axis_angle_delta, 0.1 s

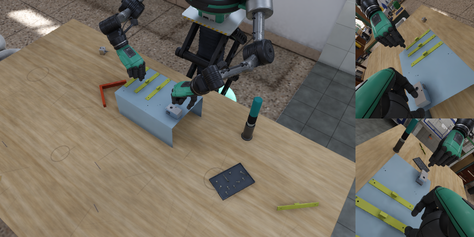R 560 -2 207, 4 -1 -100, 8 100 0, 11, tips 15 29 125, 15 65 125, 7 44 74, -10 40 66, -21 39 59. L 572 240 210, 4 -1 -100, -3 100 -1, 11, tips 15 -28 124, 15 -65 125, 6 -43 74, -10 -40 66, -21 -39 59. Base. Camera 1151 644 1013, -50 -37 -78, -60 80 -1

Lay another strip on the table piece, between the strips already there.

right position: -1.9 0.0 -1.5; rotation: -0.02 0.69 -0.73 1.5; gripper: 1.1; thumb: 0.0 0.0 0.0; index: 0.0 0.0 0.0; middle: 0.0 0.0 0.0; ring: 0.0 0.0 0.0; little: 0.0 0.0 0.0
left position: 0.0 0.0 0.0; rotation: 1.00 -0.05 0.00 0.1; gripper: 1.1; thumb: 0.0 0.0 0.0; index: 0.0 0.0 0.0; middle: 0.0 0.0 0.0; ring: 0.0 0.0 0.0; little: 0.0 0.0 -0.1
base: 0.0 0.0 0.0
